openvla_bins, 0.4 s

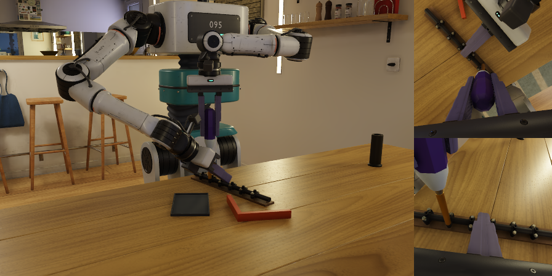R 56 115 1120, 61 48 63, 66 15 -74, 0. L 8 -19 1139, 1 98 20, -99 3 -10, 32. Base. Camera 379, 0 -98 -20

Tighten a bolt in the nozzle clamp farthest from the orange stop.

128 128 128 128 128 128 0 126 108 142 128 128 128 0 128 128 128
